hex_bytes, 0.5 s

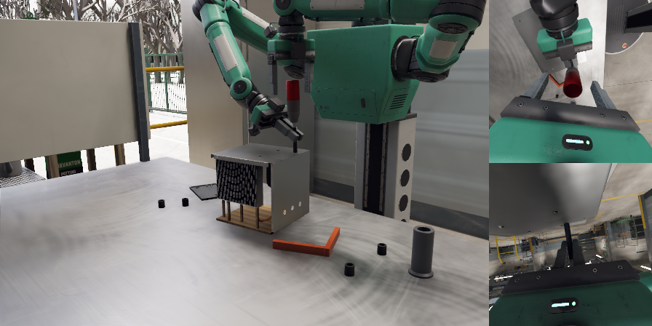R 129 205 1125, 62 49 -61, 71 -2 70, 10. L 117 85 1130, 0 100 1, 92 0 38, 86. Camera 438, -1 24 97, 100 3 0

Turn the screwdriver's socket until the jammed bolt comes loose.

80980F7FE41A80E5E3FFF8017FA80380080080037A
